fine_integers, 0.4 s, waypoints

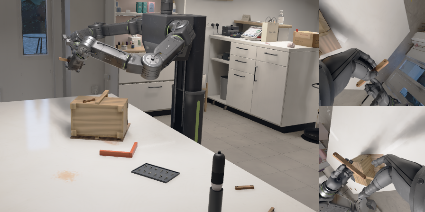R 515 -44 295, 0 100 0, 26 0 -97, 81, tips 13 -11 103, 20 89 104, 6 90 105, -8 34 56, -18 33 51. L 587 7 304, 0 -100 -1, -26 -1 97, 8, tips 13 -28 105, 20 -49 105, 6 -49 105, -9 -36 47, -18 -35 43. Base. Camera 1152 1934 622, -47 -84 -26, -88 48 4
51549,-4364,29454,-15601,-2056,-2043,8060,1266,-1061,10321,2008,8906,10433,553,9008,10517,-836,3408,5561,-1818,3274,5059,58727,749,30402,15681,-2055,2063,792,1322,-2838,10453,2006,-4905,10498,554,-4875,10536,-863,-3630,4708,-1841,-3536,4280,0,0,0

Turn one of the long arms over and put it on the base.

51474,-4349,28517,-15613,-2113,-2111,8060,1253,-1027,10332,1992,8895,10429,558,8990,10520,-836,3333,5638,-1788,3277,5085,58712,806,30433,15662,-2117,2059,0,1509,-4040,10052,1879,-4236,10236,455,-4300,10254,-874,-3653,4699,-1788,-3453,4337,-9,-3,1
